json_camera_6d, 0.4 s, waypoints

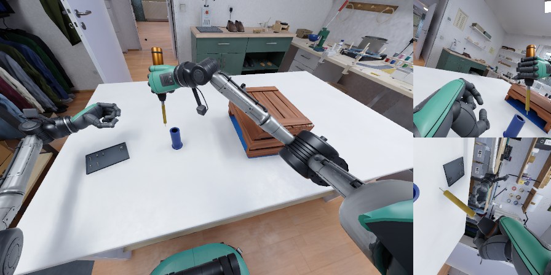R -168 -187 501, -36 -30 88, -92 27 -29, 0, tips 34 64 102, 20 39 66, 6 38 66, -9 34 62, -22 32 59. L -323 -71 516, 92 23 31, -8 90 -42, 2, tips 17 -35 107, 18 -59 108, 6 -43 74, -10 -40 66, -21 -39 59. Base. Head -14 37. Camera 1244, 4 -67 -74
{"right": {"position": [-0.168, -0.187, 0.501], "rotation": [0.155, 0.913, 0.379, -0.918, 0.275, -0.286], "gripper": 0.000, "thumb": [0.034, 0.064, 0.102], "index": [0.020, 0.039, 0.066], "middle": [0.006, 0.038, 0.066], "ring": [-0.009, 0.034, 0.062], "little": [-0.022, 0.032, 0.059]}, "left": {"position": [-0.323, -0.071, 0.516], "rotation": [0.379, -0.362, -0.852, -0.084, 0.903, -0.421], "gripper": 0.002, "thumb": [0.017, -0.035, 0.107], "index": [0.018, -0.059, 0.108], "middle": [0.006, -0.043, 0.074], "ring": [-0.010, -0.040, 0.066], "little": [-0.021, -0.039, 0.059]}, "base": [0.000, 0.000, 0.000], "head": [-0.240, 0.652]}

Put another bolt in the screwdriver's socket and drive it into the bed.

{"right": {"position": [-0.083, -0.164, 0.531], "rotation": [0.199, 0.970, 0.143, -0.873, 0.242, -0.424], "gripper": 0.000, "thumb": [0.034, 0.065, 0.102], "index": [0.021, 0.046, 0.057], "middle": [0.005, 0.047, 0.058], "ring": [-0.011, 0.044, 0.055], "little": [-0.022, 0.039, 0.048]}, "left": {"position": [-0.367, -0.026, 0.536], "rotation": [0.567, -0.005, -0.824, -0.516, 0.777, -0.360], "gripper": 0.002, "thumb": [0.017, -0.035, 0.107], "index": [0.018, -0.059, 0.108], "middle": [0.006, -0.044, 0.074], "ring": [-0.010, -0.040, 0.065], "little": [-0.021, -0.039, 0.059]}, "base": [0.000, 0.000, 0.000], "head": [-0.239, 0.651]}
